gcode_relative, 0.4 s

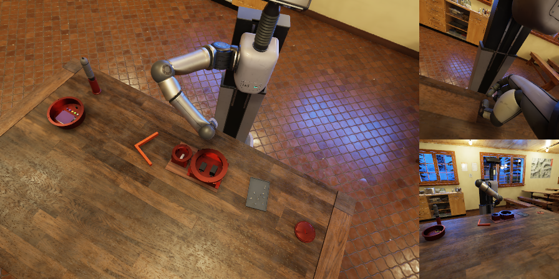R 245 -175 87, -26 -37 -89, -80 60 -1, 2, tips 15 28 91, 15 50 91, 5 36 62, -8 34 56. Base. Camera 982 -152 1168, -52 1 -85, -14 98 10

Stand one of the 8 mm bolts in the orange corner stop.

G91 G1 X44.2 Y77.2 Z-6.0 A4.8 B-4.1 C-12.1 S2.5
